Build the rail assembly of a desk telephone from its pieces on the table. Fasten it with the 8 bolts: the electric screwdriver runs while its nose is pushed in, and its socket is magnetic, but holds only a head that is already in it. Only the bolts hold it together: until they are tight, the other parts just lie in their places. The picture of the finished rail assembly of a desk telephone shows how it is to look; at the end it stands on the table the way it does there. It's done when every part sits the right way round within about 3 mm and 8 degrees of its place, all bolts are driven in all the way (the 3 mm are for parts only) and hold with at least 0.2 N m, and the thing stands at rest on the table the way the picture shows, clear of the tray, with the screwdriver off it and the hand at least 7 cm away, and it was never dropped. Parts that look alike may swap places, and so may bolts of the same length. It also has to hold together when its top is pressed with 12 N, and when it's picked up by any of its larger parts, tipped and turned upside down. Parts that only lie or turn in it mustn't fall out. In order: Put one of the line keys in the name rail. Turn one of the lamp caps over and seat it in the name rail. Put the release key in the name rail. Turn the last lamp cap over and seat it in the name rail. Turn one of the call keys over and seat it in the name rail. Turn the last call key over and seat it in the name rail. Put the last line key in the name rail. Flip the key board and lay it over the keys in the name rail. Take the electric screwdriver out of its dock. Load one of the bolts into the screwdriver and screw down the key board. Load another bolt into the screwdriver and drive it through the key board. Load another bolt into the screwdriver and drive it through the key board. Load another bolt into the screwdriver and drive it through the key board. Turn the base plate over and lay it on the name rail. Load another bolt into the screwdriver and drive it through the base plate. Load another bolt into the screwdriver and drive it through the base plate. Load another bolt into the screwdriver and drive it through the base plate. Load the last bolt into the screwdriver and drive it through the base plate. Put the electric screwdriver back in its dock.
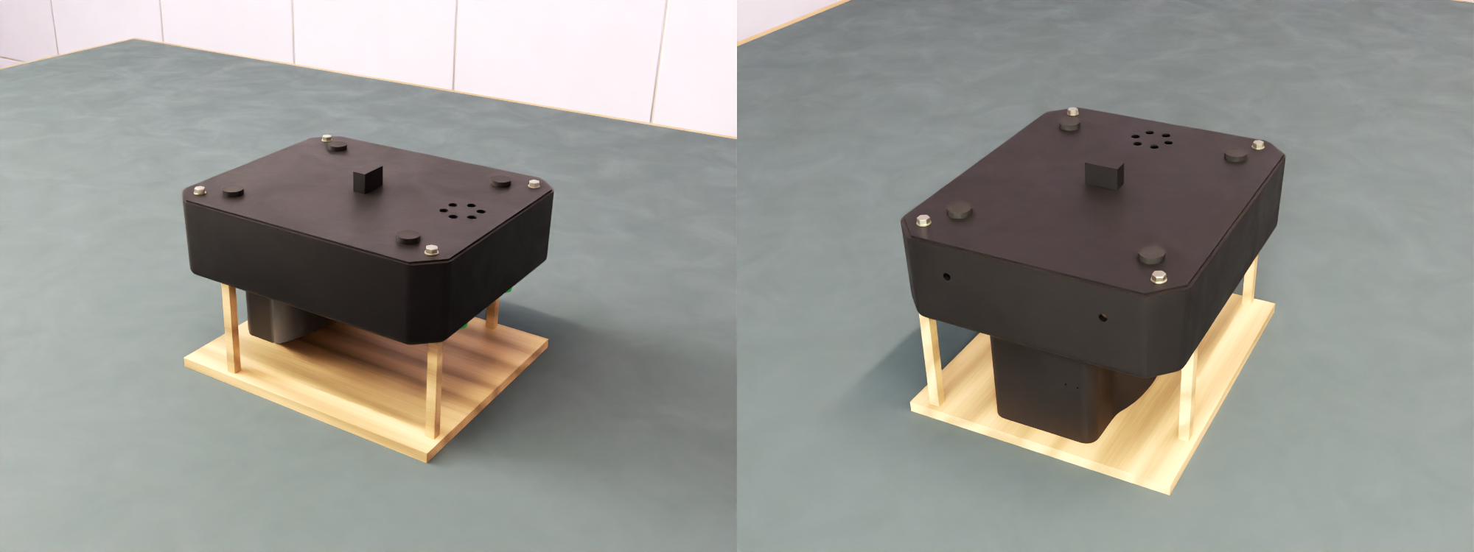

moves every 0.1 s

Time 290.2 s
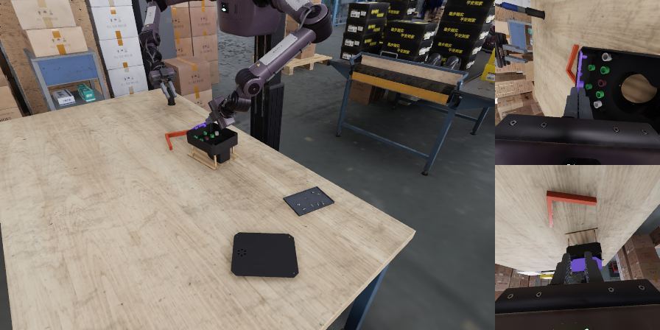C534 R414611559544571445578500562024e384522663 L460619511441559554544581460000e556527503

L500502502
L499505503499499500500
L497510504498499499500
L496512505498500499500
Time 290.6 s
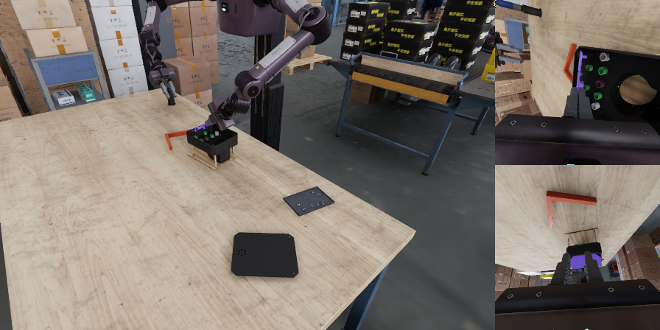C534 R414611559544571445578500562024e384522663 L459622512441561553545580459000e555529503

L497512504498500499500
L497510503498499499500
L498508503498499498500
L499506503498500498500
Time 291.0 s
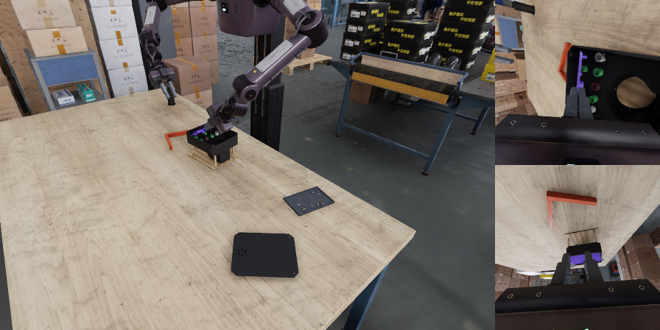C534 R414611559544571445578500562024e384522663 L458627513442563551547577458000e553531503

L499504503
L499502502499500500514
L500500502500500500508
hold
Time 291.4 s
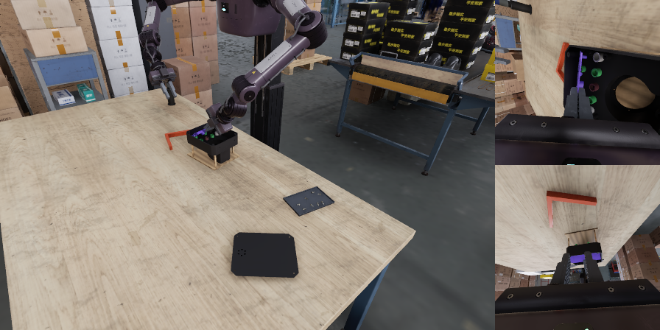C534 R414611559544571445578500562024e384522663 L458628513442564551547577457000e552532503

hold
hold
hold
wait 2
L500500501500500500505
